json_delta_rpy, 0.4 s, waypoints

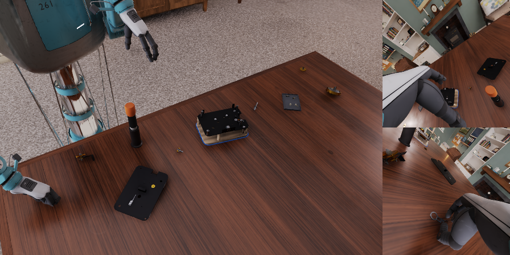R 370 -395 760, 10 5 -99, 91 40 11, 6, tips 17 32 106, 18 63 108, 6 43 74. L 402 82 1141, 0 0 -100, -100 0 0, 96, tips 15 12 123, 21 -106 124, 4 -106 125. Base. Camera 1089 -525 1698, -42 55 -72, 79 61 0

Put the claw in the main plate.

{"right": {"position": {"x": 0.6, "y": -0.4, "z": -1.6}, "rotation": {"roll": -0.1, "pitch": 0.0, "yaw": -0.1}, "grip": 0.02, "thumb": {"thumb_x": 0.0, "thumb_y": 5.0, "thumb_z": 0.0}, "index": {"index_x": 0.0, "index_y": -5.0, "index_z": 0.0}, "middle": {"middle_x": -0.1, "middle_y": 0.1, "middle_z": -0.6}}, "left": {"position": {"x": -0.1, "y": 0.0, "z": 0.0}}, "base": {"forward": 0.0, "left": 0.1, "turn_left": 0.0}}
